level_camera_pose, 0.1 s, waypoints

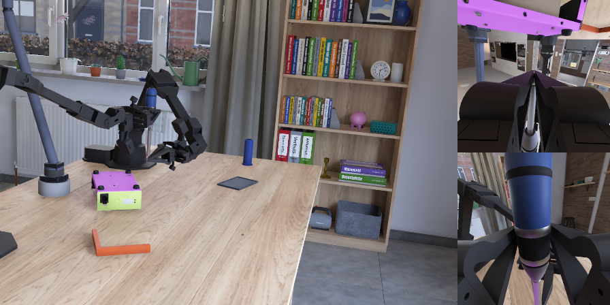R -222 246 1634, 61 -7 79, 79 1 -61, 34. L -226 399 1627, -75 10 -66, 66 1 -75, 1. Camera 1298, 2 22 98, 100 -7 0
R445562659561493579579501439034 L443600657425510434566501425001

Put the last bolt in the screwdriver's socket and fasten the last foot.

R445561659561492579579500439029 L443600657426509434567501425000
